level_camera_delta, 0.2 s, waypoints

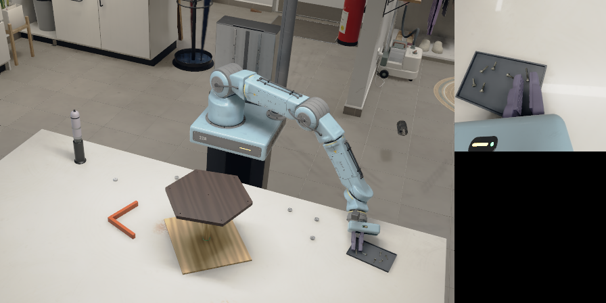R 508 1250 1321, -12 57 -81, -99 0 15, 12. Base. Camera 1266, 3 56 83, 100 -6 0

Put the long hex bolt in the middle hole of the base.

R500500500500500500500 B500500500
